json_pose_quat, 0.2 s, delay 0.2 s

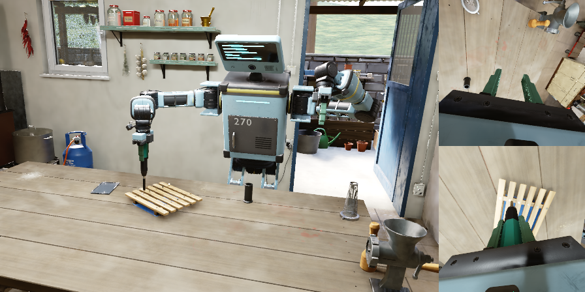R 495 -441 219, 0 0 -100, -100 7 0, 29. L 457 330 442, 42 0 -91, 91 0 42, 44. Base. Camera 1877 245 691, -94 -22 -26, -24 97 3
{"right": {"position": [0.495, -0.441, 0.219], "rotation": [0.001, -0.684, 0.730, -0.001], "gripper": 0.029}, "left": {"position": [0.457, 0.330, 0.442], "rotation": [0.153, 0.691, 0.690, 0.152], "gripper": 0.044}, "base": [0.000, 0.000, 0.000]}

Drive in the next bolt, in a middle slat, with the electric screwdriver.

{"right": {"position": [0.469, -0.426, 0.216], "gripper": 0.000}, "left": {"position": [0.457, 0.330, 0.441]}}
